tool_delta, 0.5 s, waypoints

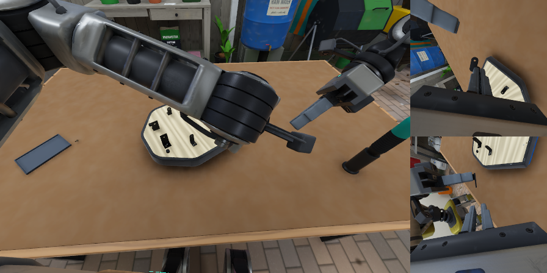R 198 241 241, -68 69 -24, 37 61 71, 12. L 100 261 255, 32 73 61, -60 65 -47, 2. Base. Head 4 50. Camera 484, 0 77 64, 100 0 0

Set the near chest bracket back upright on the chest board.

R508497541504504505500 L528524500513495526498 B500500500 E499500
